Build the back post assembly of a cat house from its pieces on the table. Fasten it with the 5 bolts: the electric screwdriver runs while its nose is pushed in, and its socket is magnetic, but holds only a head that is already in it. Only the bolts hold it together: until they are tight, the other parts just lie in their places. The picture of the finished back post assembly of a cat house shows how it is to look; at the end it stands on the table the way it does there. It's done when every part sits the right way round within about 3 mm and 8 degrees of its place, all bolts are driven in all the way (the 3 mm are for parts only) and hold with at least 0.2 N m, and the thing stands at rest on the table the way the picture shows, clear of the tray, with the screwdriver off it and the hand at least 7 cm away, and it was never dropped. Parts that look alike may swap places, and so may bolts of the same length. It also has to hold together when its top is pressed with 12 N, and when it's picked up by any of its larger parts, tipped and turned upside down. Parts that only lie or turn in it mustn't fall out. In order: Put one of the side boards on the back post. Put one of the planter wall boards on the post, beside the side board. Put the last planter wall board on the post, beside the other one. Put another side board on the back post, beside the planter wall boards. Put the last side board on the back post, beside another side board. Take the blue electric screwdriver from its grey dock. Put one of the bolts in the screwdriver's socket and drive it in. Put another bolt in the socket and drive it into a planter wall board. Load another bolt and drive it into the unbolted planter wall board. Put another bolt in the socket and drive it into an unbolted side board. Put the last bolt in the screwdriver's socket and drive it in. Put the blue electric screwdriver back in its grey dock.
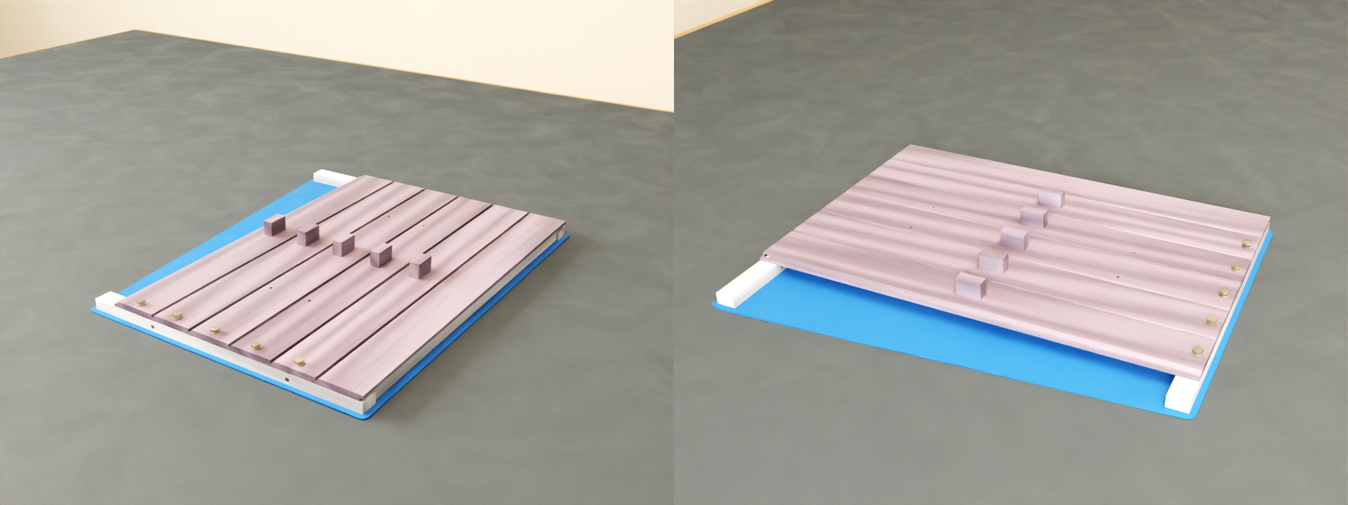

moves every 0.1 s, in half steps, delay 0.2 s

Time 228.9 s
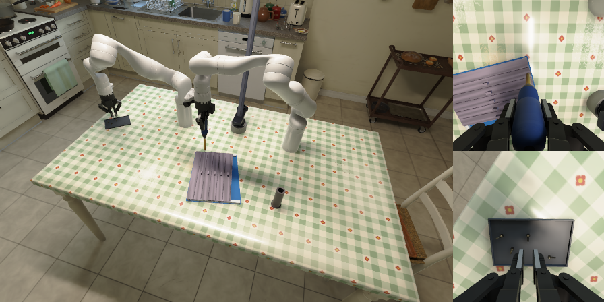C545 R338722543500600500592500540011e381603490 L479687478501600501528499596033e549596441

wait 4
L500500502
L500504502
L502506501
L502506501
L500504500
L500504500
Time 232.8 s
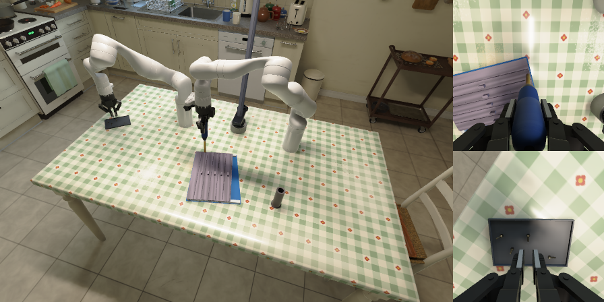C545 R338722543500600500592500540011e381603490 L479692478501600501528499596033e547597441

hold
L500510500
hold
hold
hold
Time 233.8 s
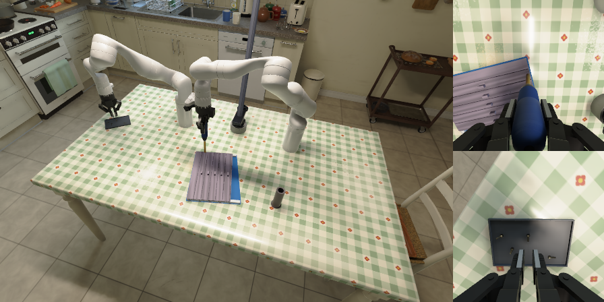C545 R338722543500600500592500540011e381603490 L479693478501600501528499596033e547597441

hold
hold
L502510500
hold
hold
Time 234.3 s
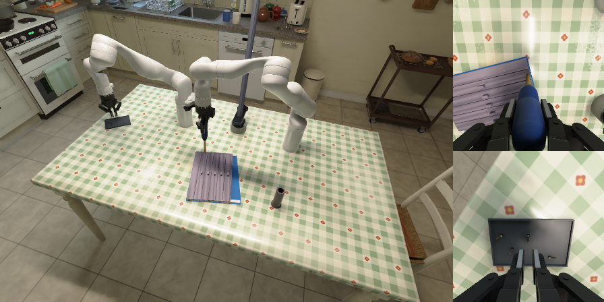C545 R338722543500600500592500540011e381603490 L479693478501600501528499596033e547597441

L500510500
hold
hold
L502510500
hold
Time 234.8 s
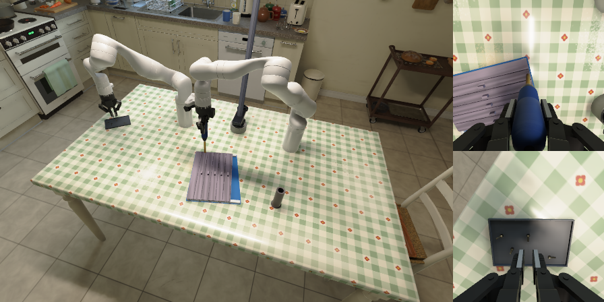C545 R338722543500600500592500540011e381603490 L479693478501600501528499596033e547597441

L500510500
hold
hold
hold
hold
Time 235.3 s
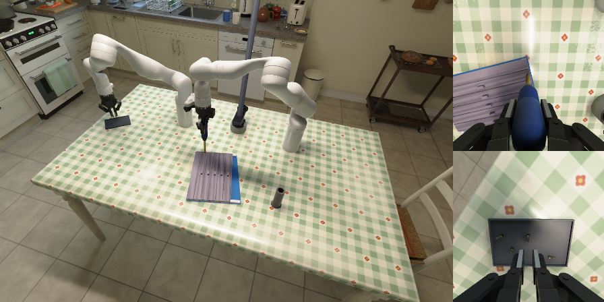C545 R338722543500600500592500540011e381603490 L479693478501600501528499596033e547598441

hold
hold
hold
hold
hold
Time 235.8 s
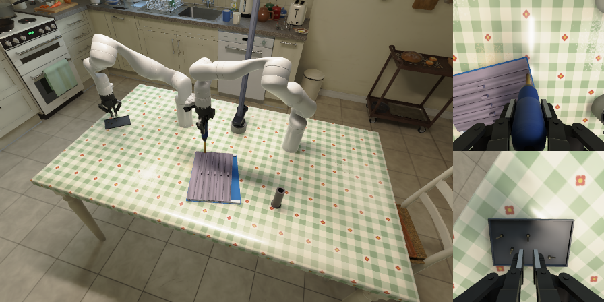C545 R338722543500600500592500540011e381603490 L479693478501600501527499596033e547597441

hold
hold
hold
hold
hold
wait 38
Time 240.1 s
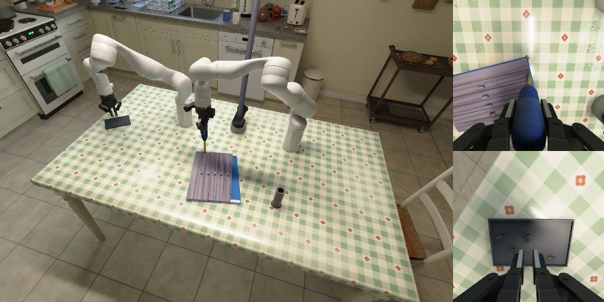C545 R338722543500600500592500540011e381603490 L479693478501600501528499596033e547598441

hold
hold
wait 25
R500504500e495508497 L502506501
R498512500 L502498501500498500500
R500524500 L502492501502496500500e501502496
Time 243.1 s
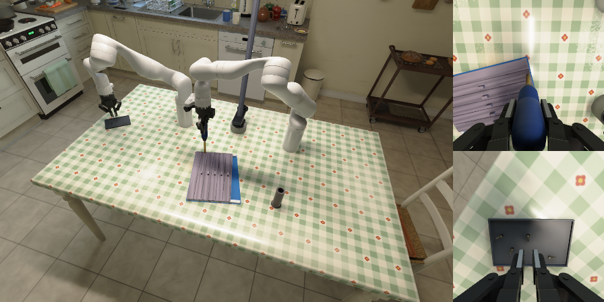C545 R337723543500600500592500540011e381604490 L479693478501600501528499596033e547597441

R500532502 L500492502502496500500
R502534501 L500484500
R501526504 L500466502
R500520502 L500452502
R499514502 L500454500
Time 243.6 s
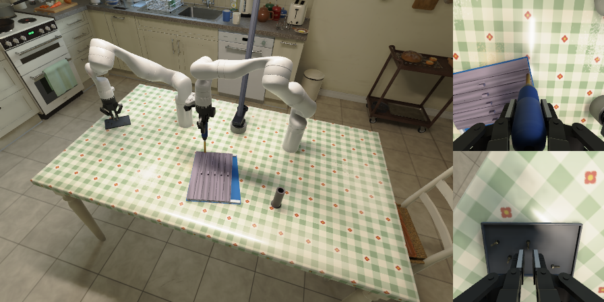C545 R338730544500600500592500540011e377608489 L480690479500600502526498596033e548596441

R500514500 L500462498
R500512500 L498472500
R500508500 L500484500
hold
R502502500
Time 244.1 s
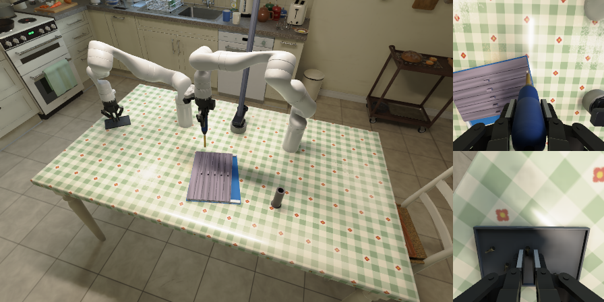C545 R337733544500600500592500540011e375610490 L480681479501600502526498596033e550593443

hold
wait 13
R500502500500500500495
R500502500500500500495
R500502500500500500495
R500502500500500500495
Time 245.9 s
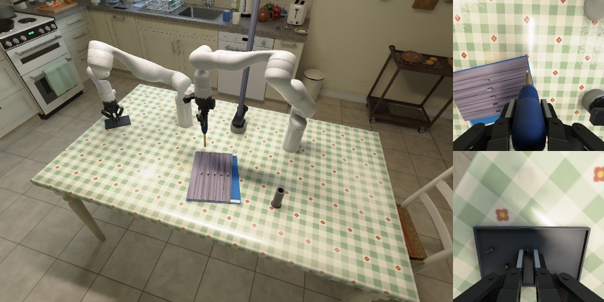C545 R338733544500600500592500540004e375609490 L480681479501600501526498596033e550593443

hold
hold
hold
hold
hold
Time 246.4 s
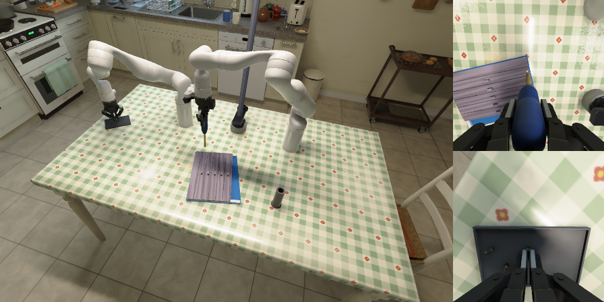C545 R338733544500600500592500540002e375609490 L480681479501600501526498596033e550593443

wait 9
R500500500 L500498498
R500490500 L503498489500498502500
R501476498 L511498477501496506500
R501448496500498500500e526472498 L523498451503492514500e568488458
R508428490500494498500 L531498433507490521500
R527430475499474494500 L540500414510488524500
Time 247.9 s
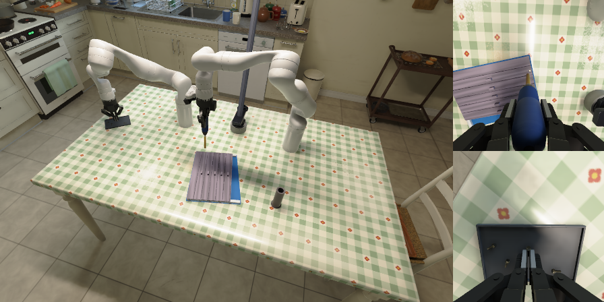C545 R338728543500600500591500540002e378606489 L482681474496600502524499597033e557592439

R551450456499452488500 L545498408511488526500
R570474441499436486500e566462482 L550496403511486526500e648486463
R580490433496428484500 L554496402513486528500
R585500429494424483500 L554498402513486528500
R585502429492424483500 L550500403513488528500
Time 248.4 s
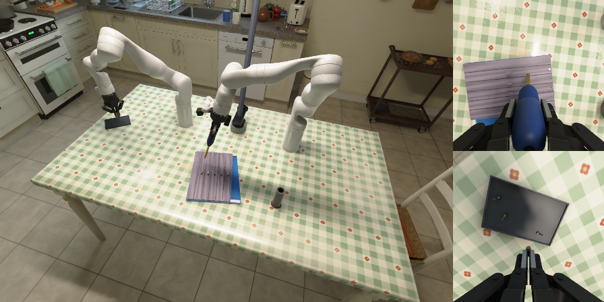C545 R351717532509600500565495575002e394594487 L493681450472595509513494599033e592589427

R584500432490424484500 L546498410515488525500
R582498432487426483500e551474500 L543498415514488523500
R580498433485426483500 L536498429511490520500
R584502432483426482500 L529498443508494517500
R584502430481428482500 L520496464507496511500
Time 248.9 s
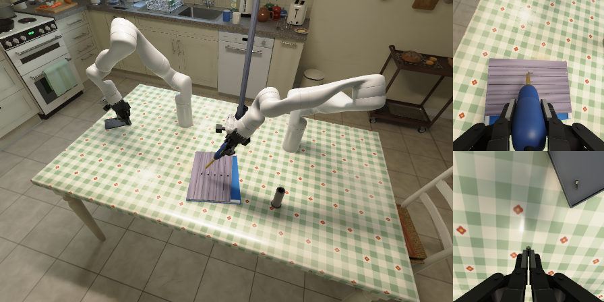C545 R372717513523597501501498600002e408586487 L505681427450585516505485599033e624602417

R581502428479428483500 L513498476503496505500
R581502428477428483500e523488502 L504498491
R580500431473430482500 L501500496500500502500
R580498431472432480500
R580498431470432481500
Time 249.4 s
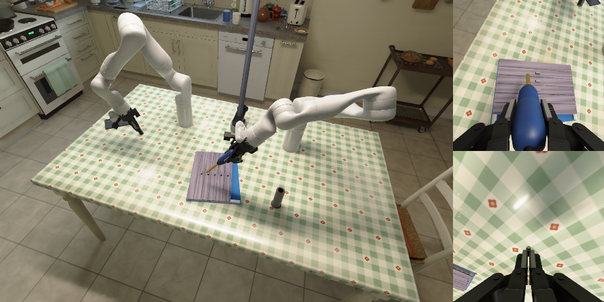C545 R393718494537593503441521578002e415582489 L508681421445582517504482598033e631607416

R580498431468432481500e509500496
R580498433465434482500
R584500430462436481500
R585502429462436481500
R584500430460436481500
